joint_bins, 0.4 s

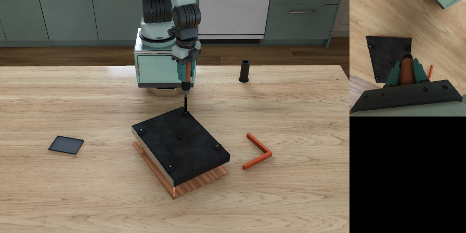R joints -8 13 12 128 -4 39 -22, 329 83 278, 0 0 -100, -71 70 0, 32. Camera 1460 63 1033, -77 -1 -64, -1 100 -1

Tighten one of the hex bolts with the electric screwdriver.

128 129 128 129 127 126 128 0
